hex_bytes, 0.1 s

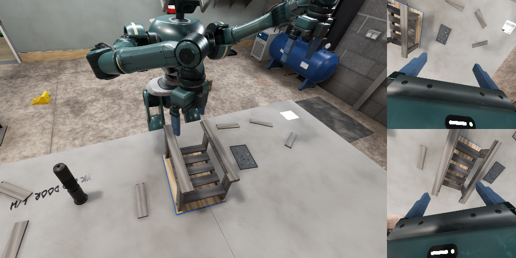R 26 363 419, 6 100 2, 60 -5 80, 110. L 388 223 639, 1 100 0, 91 0 42, 110. Base. Camera 735, 7 69 72, 99 -10 0

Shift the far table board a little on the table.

7C3792853819811986000800800800800800800000800800800
